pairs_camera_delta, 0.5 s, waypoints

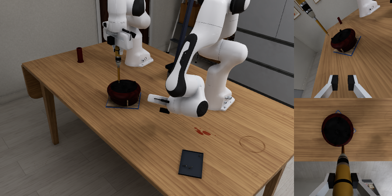R -147 -238 1371, -4 85 52, 66 41 -63, 30. L 54 13 1327, -62 -11 78, 75 20 63, 18. Camera 859, 3 -85 -53

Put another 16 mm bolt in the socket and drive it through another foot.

R: position x=-41 y=+14 z=+40 rotation rx=+0.9 ry=+0.1 rz=-0.1 grip=-29 | L: position x=+31 y=+27 z=-39 rotation rx=-37.4 ry=+4.6 rz=+29.5 grip=-9
